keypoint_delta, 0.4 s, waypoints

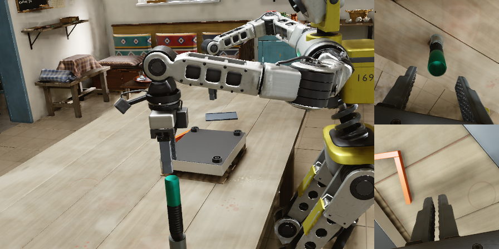R 73 495 1666, 0 100 0, 57 0 82, 7. L -64 368 788, 0 100 0, 9 0 100, 54. Base. Camera 647, -3 34 94, 100 7 0

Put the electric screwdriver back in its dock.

done
